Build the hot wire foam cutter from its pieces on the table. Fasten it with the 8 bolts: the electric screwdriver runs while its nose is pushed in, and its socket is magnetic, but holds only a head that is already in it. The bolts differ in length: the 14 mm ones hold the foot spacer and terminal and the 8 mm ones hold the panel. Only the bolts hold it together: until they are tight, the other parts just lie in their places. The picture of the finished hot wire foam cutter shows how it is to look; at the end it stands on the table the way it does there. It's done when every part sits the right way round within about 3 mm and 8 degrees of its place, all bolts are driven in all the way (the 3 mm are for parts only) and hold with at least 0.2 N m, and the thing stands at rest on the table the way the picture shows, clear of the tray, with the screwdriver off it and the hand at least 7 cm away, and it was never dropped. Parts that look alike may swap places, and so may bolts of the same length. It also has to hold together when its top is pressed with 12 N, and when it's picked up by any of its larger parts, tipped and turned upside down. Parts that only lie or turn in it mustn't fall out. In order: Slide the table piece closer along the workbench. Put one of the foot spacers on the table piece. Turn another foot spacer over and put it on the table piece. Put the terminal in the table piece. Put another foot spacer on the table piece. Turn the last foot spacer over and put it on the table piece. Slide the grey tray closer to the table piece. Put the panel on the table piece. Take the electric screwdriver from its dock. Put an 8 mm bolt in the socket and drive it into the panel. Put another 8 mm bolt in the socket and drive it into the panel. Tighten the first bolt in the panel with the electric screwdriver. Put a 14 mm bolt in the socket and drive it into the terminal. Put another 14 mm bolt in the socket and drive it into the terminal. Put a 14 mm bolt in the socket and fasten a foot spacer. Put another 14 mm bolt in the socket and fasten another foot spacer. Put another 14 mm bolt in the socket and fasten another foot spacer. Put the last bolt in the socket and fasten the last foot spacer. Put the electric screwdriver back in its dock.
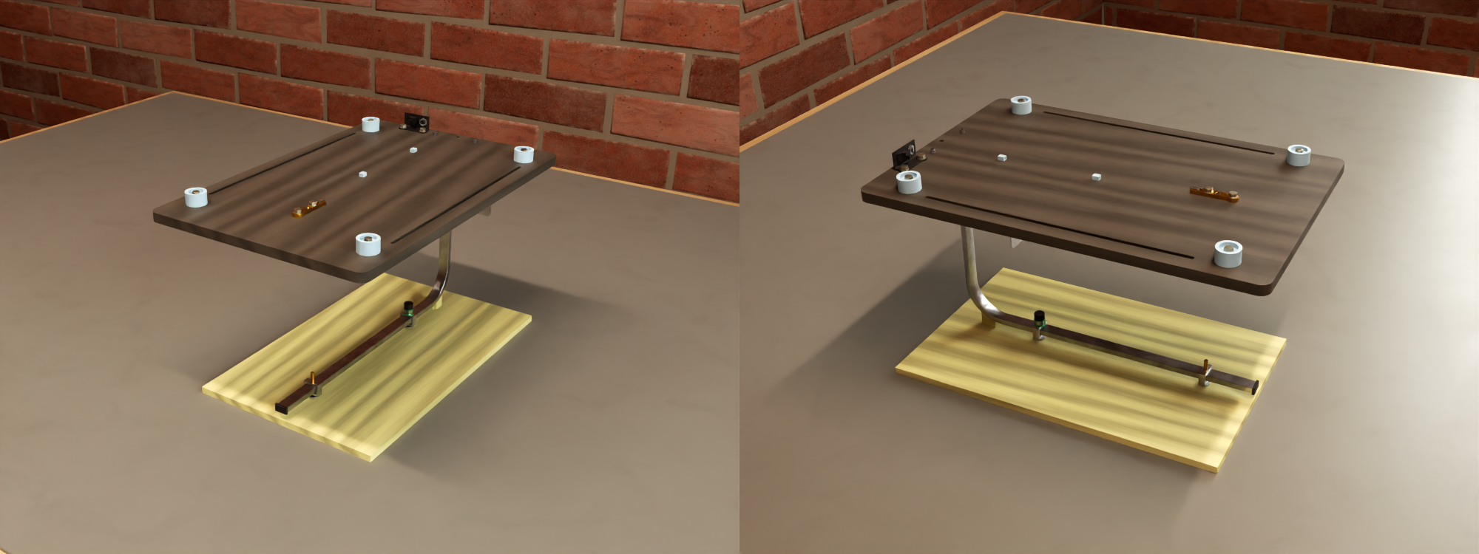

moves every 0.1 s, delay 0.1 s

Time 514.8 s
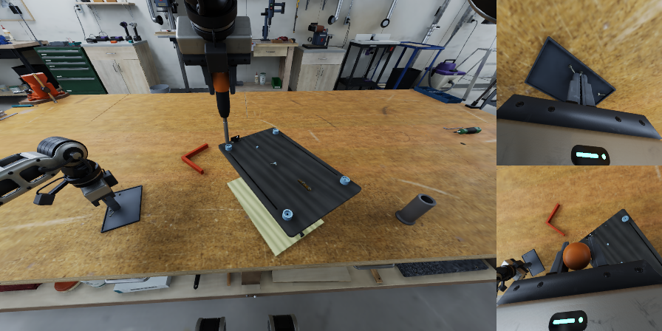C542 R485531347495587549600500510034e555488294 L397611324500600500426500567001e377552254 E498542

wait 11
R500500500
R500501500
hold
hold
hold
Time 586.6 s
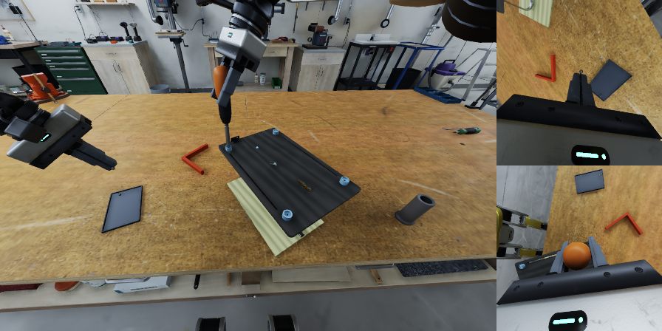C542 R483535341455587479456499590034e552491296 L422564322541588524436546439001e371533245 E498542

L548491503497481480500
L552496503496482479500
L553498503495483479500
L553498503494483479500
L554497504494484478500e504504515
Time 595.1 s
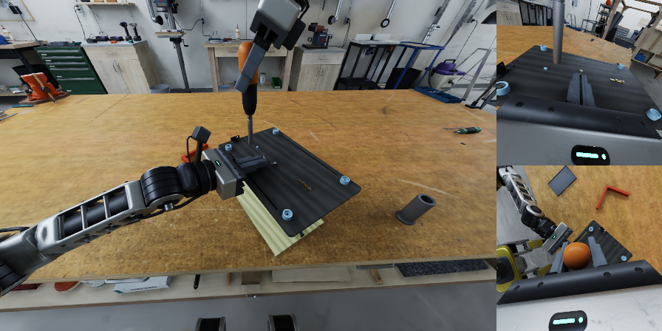C542 R498524331453588508516500599034e572474278 L509564325585516551552500414001e398573270 E498542

R518495488500520502500 L500499500
R509498494499511501500
R503499498
hold
hold
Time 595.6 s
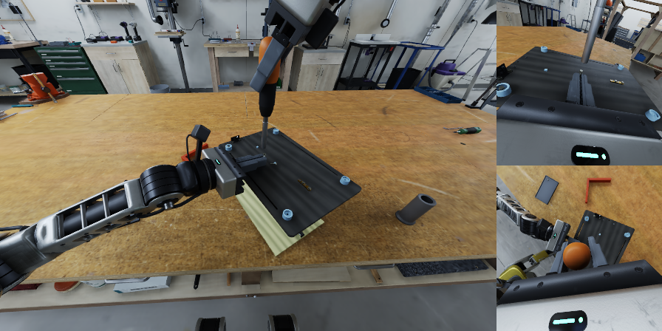C542 R505522327455587520541501591034e581469266 L509563325585516551552500414001e398573271 E498542

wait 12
R501501500
R502504500
R502507500
R502508500
R501508500
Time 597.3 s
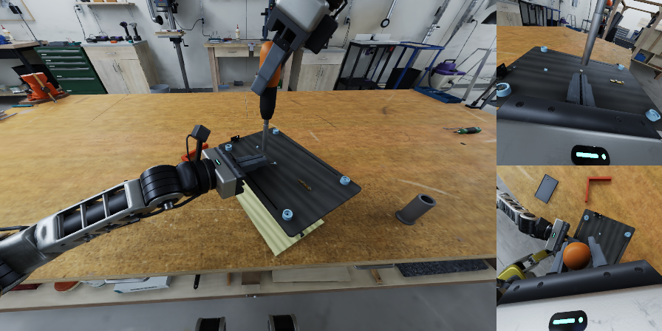C542 R505524327455587520541501591034e581470266 L509563325585516551552500414001e398573271 E498542

R500507500 L500499500
R500505500
R500502501
hold
R498501499
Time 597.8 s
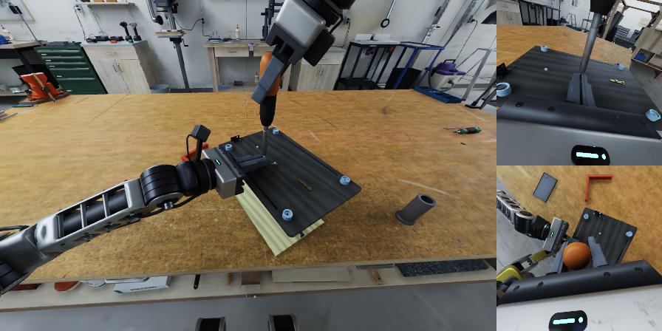C542 R505527327455587520541501591034e582470267 L509563325584516551552500414001e398573271 E498542

R498501497
R500500496
R503501498 L500498500501500499500
R504501500 L500499500
R502501502
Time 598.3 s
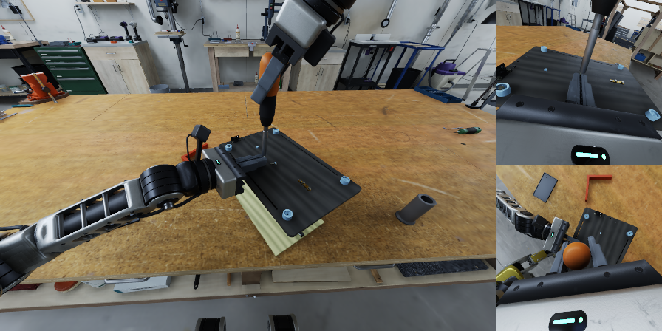C542 R505527326455587520541500591034e582470266 L509563325585516551552500414001e398573271 E498542

R499501503
R498502502
R499503500501500500500
R500505498
R500507499
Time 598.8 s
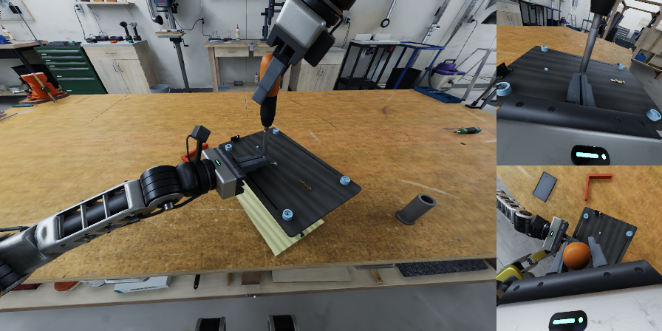C542 R505527327455587520541501591034e582470267 L509563325584516551552500415001e398573271 E498542

R499507500 L500497500501501498500
R499505500 L500500500502500496500e503509493
R499503499 L501498500504500494500
R500499500 L500500500500500500500
hold
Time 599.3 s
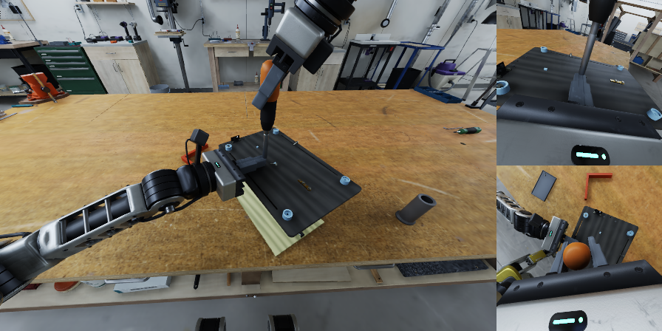C542 R506529327455587520541500591034e582470267 L509564325585511551552500414000e399576268 E498542

hold
hold
hold
hold
hold
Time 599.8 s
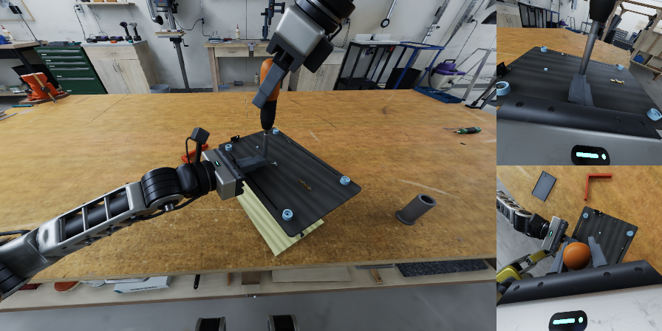C542 R506529327455587520541500591034e582471267 L509564325585514551551500414000e398574269 E498542

hold
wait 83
R500496499 L498498498
R500491499 L494496496
R504485500 L491495495499499501500
R510481500500499500500 L489495496496498502530
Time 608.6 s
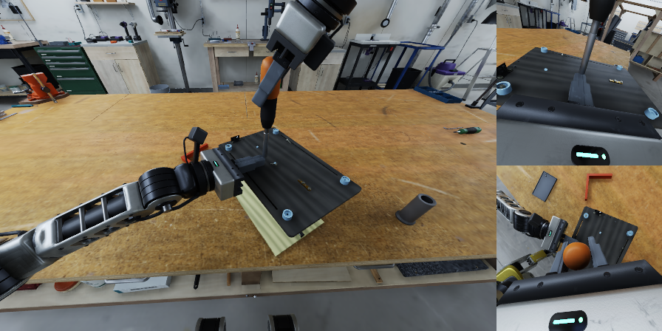C542 R506527327455587520541500591034e582470266 L508563325585513551551500414000e397574269 E498542

R523483501500498500500e523512500 L496495503490493504500e504496509
R538490501500496500500e537522501 L506497514482487507500
R549496502500495500500e543528500 L516498524475480510500
R552497501500495500500e542531498 L521499529472475512500
R553498500500495500500 L522499530472471512500
